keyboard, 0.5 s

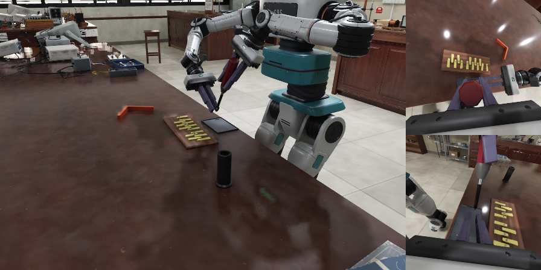R 44 416 1208, 40 62 -67, -86 0 -51, 14. L 78 289 1126, -51 84 21, -45 -47 76, 33. Base. Camera 489, 0 40 91, 100 0 0

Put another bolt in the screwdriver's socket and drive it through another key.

R> a28 f6 s50 k1 e1 l1 x5 L> a60 f1 s41 k14 l7 x33
